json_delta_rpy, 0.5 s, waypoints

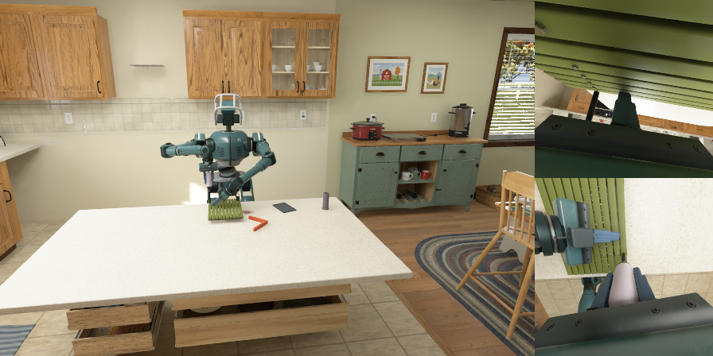R 450 -150 942, 1 0 -100, 17 -98 0, 33. L 506 -126 811, -10 -74 -67, 99 -14 0, 0. Base. Camera 2499 -86 1568, -95 14 -29, 15 99 0

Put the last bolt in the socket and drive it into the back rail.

{"right": {"position": {"x": -0.5, "y": -0.7, "z": -5.0}, "rotation": {"roll": -0.3, "pitch": 0.5, "yaw": 0.0}, "grip": 0.01}, "left": {"position": {"x": 0.1, "y": -0.1, "z": -0.1}}}
